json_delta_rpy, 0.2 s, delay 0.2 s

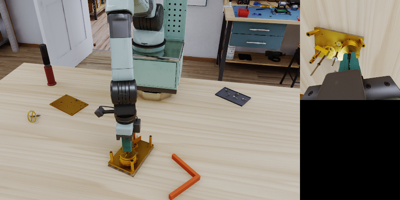R 512 -1 91, 0 0 -100, 99 11 0, 7. Camera 1126 196 719, -81 -16 -56, -19 98 0

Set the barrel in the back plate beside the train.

{"arm": {"position": {"x": 0.0, "y": 0.0, "z": -0.4}, "grip": 0.00}}
